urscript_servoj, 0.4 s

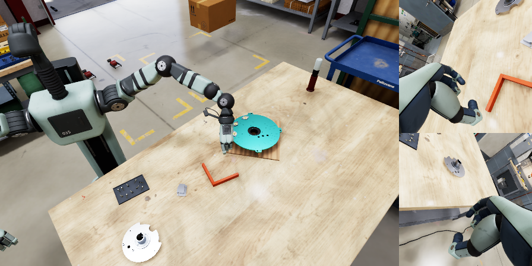R joints 138 41 29 90 18 -39 -83, 550 -236 177, 0 0 -100, 51 86 0, 22, tips 13 15 90, 14 64 92, 5 37 62, -8 34 55. L joints 161 55 -26 68 -4 -52 -72, 456 594 177, 0 0 -100, -94 34 0, 22, tips 13 -16 90, 13 -63 92, 5 -37 62, -9 -34 56. Torso joints 628. Base. Camera 1076 320 983, -67 19 -72, 34 94 -7
servoj([2.4149, 0.7207, 0.4976, 1.5688, 0.3223, -0.6878, -1.4513]) # right
rq_move(184) # right
set_thumb([0.013, 0.015, 0.090]) # right
set_index([0.014, 0.064, 0.092]) # right
set_middle([0.005, 0.037, 0.062]) # right
set_ring([-0.008, 0.034, 0.055]) # right
servoj([2.8056, 0.9591, -0.4510, 1.1822, -0.0665, -0.9114, -1.2575]) # left
rq_move(186) # left
set_thumb([0.013, -0.016, 0.090]) # left
set_index([0.013, -0.063, 0.092]) # left
set_middle([0.005, -0.037, 0.062]) # left
set_ring([-0.009, -0.034, 0.056]) # left
set_torso([0.628])
set_base([0.000, 0.000, 0.0000])

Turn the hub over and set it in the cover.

servoj([2.4144, 0.7210, 0.4977, 1.5682, 0.3217, -0.6889, -1.4518]) # right
set_thumb([0.013, 0.014, 0.091]) # right
set_index([0.013, 0.063, 0.092]) # right
set_middle([0.005, 0.037, 0.061]) # right
set_ring([-0.008, 0.033, 0.055]) # right
servoj([2.8042, 0.9586, -0.4505, 1.1813, -0.0665, -0.9123, -1.2579]) # left
rq_move(158) # left
set_thumb([0.014, -0.009, 0.099]) # left
set_index([0.014, -0.073, 0.102]) # left
set_middle([0.004, -0.039, 0.078]) # left
set_ring([-0.009, -0.034, 0.055]) # left
set_base([0.000, 0.000, 0.0002])
